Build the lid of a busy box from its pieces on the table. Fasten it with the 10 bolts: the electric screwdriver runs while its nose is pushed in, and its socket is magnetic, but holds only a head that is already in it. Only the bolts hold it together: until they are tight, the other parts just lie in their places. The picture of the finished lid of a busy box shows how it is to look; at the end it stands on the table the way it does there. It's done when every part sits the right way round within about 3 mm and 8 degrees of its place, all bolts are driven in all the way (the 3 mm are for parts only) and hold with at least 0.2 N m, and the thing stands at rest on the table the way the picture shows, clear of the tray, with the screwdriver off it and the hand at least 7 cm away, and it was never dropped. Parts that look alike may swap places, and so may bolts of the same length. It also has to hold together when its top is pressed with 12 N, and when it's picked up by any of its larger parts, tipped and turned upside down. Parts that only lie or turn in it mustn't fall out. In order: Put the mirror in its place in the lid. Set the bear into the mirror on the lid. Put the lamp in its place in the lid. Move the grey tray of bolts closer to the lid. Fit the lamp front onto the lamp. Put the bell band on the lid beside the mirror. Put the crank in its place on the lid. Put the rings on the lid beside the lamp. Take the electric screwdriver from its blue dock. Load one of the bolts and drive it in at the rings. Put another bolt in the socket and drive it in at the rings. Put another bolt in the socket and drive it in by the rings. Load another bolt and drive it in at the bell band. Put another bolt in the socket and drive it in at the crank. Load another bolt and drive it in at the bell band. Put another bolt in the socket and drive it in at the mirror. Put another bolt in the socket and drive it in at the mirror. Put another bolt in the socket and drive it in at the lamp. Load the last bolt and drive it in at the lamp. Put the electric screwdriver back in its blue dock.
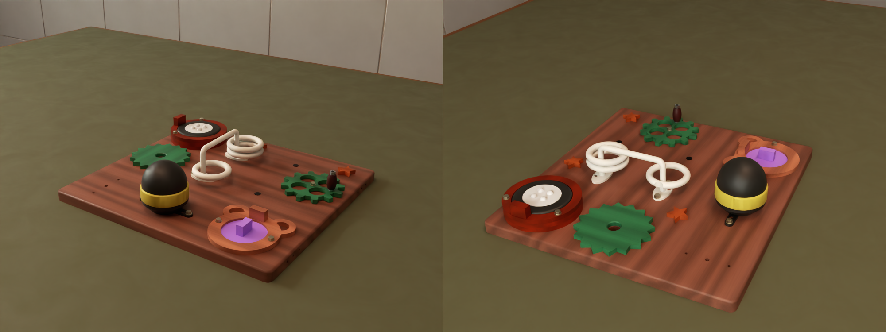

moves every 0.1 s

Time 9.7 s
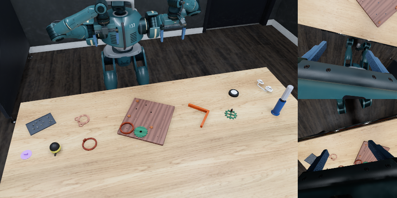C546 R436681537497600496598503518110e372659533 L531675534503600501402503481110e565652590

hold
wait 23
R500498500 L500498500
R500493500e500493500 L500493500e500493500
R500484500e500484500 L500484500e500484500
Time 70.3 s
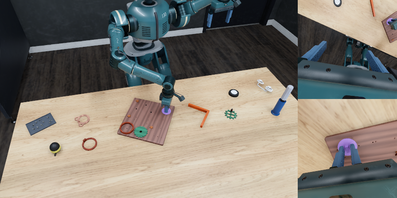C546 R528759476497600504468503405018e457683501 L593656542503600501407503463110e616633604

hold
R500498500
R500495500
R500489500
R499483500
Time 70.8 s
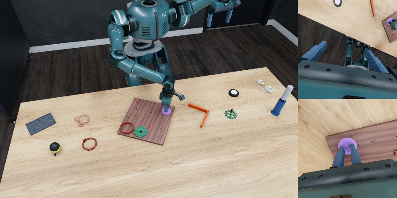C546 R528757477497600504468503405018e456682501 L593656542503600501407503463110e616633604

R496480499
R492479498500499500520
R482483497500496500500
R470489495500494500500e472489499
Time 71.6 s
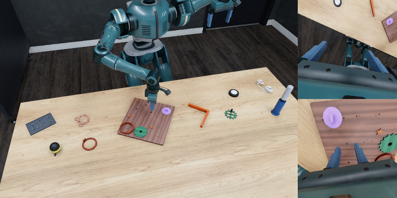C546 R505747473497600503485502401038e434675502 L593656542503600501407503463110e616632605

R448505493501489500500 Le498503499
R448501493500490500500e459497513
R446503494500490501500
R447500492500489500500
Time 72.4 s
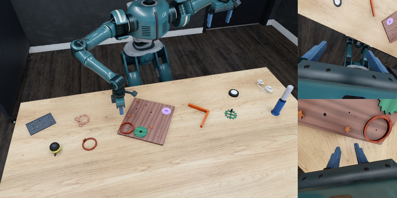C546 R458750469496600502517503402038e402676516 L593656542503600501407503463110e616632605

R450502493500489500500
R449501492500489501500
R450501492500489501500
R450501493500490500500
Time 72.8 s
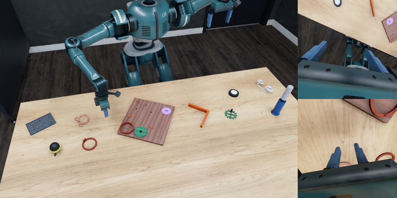C546 R436750466495600501533503406038e393676524 L593656542503600501407503463110e616632605

R449501493501490500500
R451502491500489500500
R451503491500489500500
R451504493500490500500
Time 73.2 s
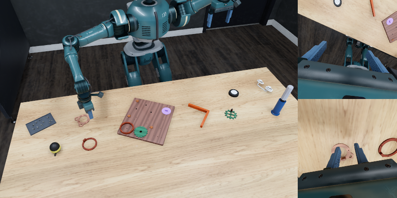C546 R413751463496600501548503412038e388677529 L593656542503600501407503463110e616632605

R458505494500491501500
R467506495500493501500
R480507496500495501500
R490506498
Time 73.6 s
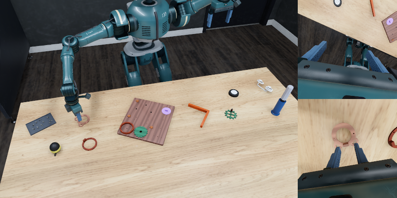C546 R398754461495600501557504418038e388678530 L593656542503600501407503463110e616632605

R496503499
R499501500500500500500
hold
hold
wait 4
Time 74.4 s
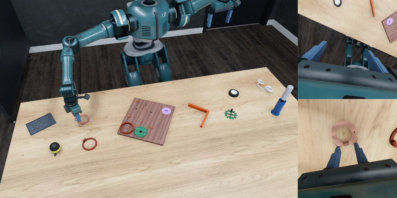C546 R398755461495600501557503418038e388678529 L593656542503600501407503463110e616632605

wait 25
R500501500
R500504500
R500509501
R500514502
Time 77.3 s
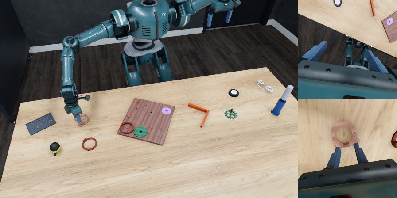C546 R398757461495600501557504418038e388678529 L593656542503600501407503463110e616632605

R500516502e502500498
R500513502
R500507500
hold
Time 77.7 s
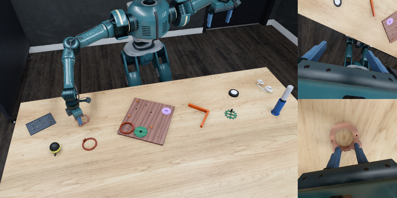C546 R398762462495600501557503418038e389679528 L593656542503600501407503463110e616632605

hold
R500500500500500500462
hold
hold
hold
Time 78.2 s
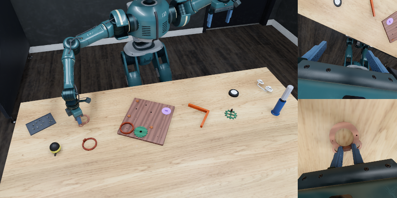C546 R398762462495600501557503418024e389679528 L593656542503600501407503463110e616632605

hold
hold
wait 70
R500499500
R500495501
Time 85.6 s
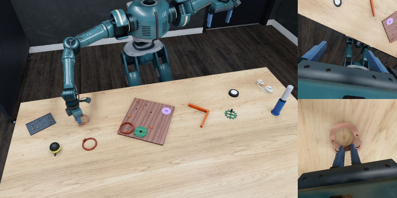C546 R398762462495600501557504418017e389679528 L593656542503600501407503463110e616632605

R500488501
R500480500
R500475500
R500479500
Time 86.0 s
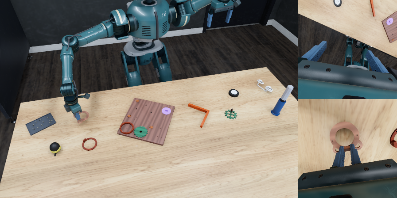C546 R398753462495600500557503418017e387677530 L593656542503600501407503463110e616632605

R499487500
R499494500
hold
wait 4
L501501498499501500500
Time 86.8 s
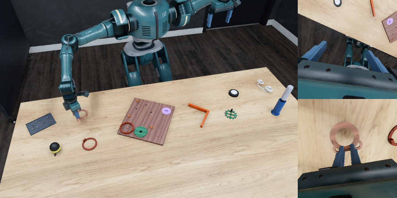C546 R397751462495600501557503418017e387676531 L593656542503600501407503463110e616632605

L502502494497502499500
L503503490495504499500
L504504486494505499500
L505506482492507498500
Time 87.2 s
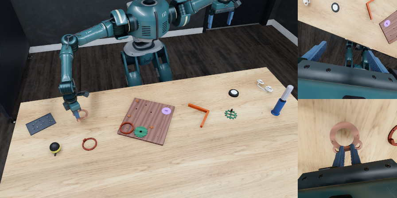C546 R397751462495600501557503418017e387676531 L594657538504600495405502467110e617633604

L507506478490509496500e500503501
L508505475488510495500
L509504472486512494500e502504502
L511504468485514492500
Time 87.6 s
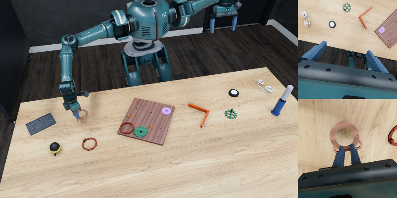C546 R397751462495600501557503418017e386677531 L597659529508598479402503480110e617635604

L513502466484516489500e503505502
R500500500e500497500 L514500464483518487500
L514497463482520484500
L514494463481521481500e504507502
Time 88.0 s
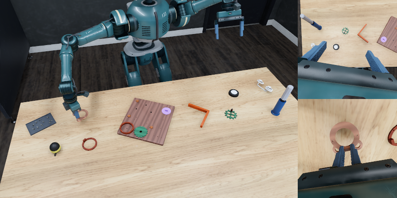C546 R397751462495600501557503418017e387676531 L604659511516585450403522506110e619637604

L512491462481523478500
L509486463481524475500e504507502
L507484465480526471500
L503481467480527467500e505508504
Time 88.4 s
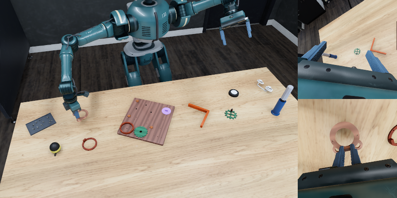C546 R397751462495600501557503418017e386677531 L609654494520560423424560527110e621641605

L497479470480527463500
L490477475480527460500
L483479481480527457500e505509504
L476481487479527456500
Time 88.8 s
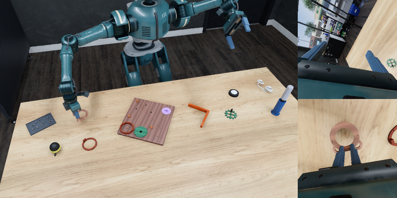C546 R397751462495600501557504418017e386677531 L605643482508525403484596523110e623644606

L468483494478527454500
L463489500478526452500
L458495507476526451500
L454502513475525451500
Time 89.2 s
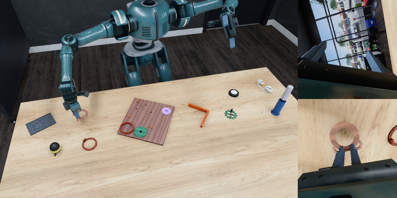C546 R397751462495600501557503418017e386677531 L588637481475496403554582483110e624648607

L454509518473525450500
L459515520471524449500e503510498
L468521518470523449500
L481525513472521451500
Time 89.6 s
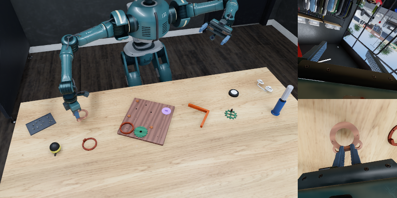C546 R397751462495600501557503418017e386677531 L569643490437492422577510437110e626652607

L493530507476519452500
L504535503481517453500
L513539501485516455500
L522543502489516457500
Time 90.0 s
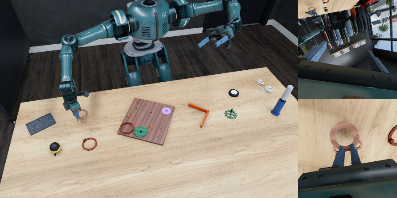C546 R397751462495600501557503418017e386677531 L569659493423522440540444428110e624650602

L529545504492516458500
L536544507496516459500
L542542509500515462500e495496489
L546538511503514464500
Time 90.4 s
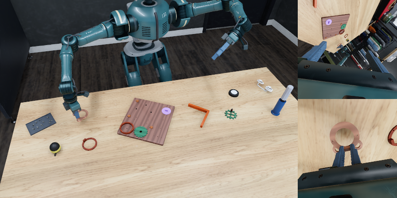C546 R397751462495600501557503418017e386677531 L585679496436562455482431430110e621648597

L549533513506513468500
L549525516508512470500
L549520518509510473500e495497492
L546514518510509477500
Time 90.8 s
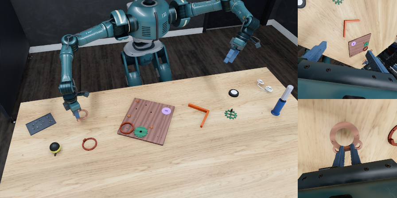C546 R397751462495600501557504418017e386677531 L607692503464589473442456431110e619646593

L543509519511507480500
L538505519511506482500
L533502517510505485500e498499495
L528500515509503487500
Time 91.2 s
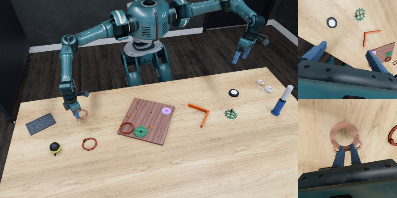C546 R397751462495600501557503418017e386677531 L625694512488599490427484433110e617645591

L524499514508502489500
L518498512507502492500
L513497509505501495500
L509498505503501497500
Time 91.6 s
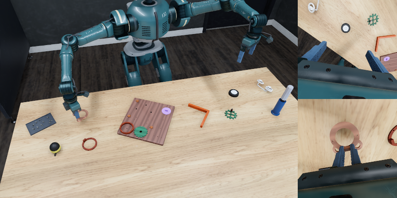C546 R397751462495600501557504418017e387677531 L634694517500600501425501434110e616644590

L505499502
L501500501501500499500
hold
hold
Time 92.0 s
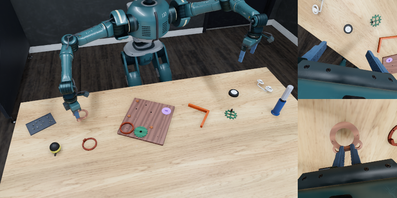C546 R397751462495600501557504418017e387677531 L635693518502600502424503435110e616643589

hold
hold
L500503500500500500460
L500507500500500500460
L500516500500500500460
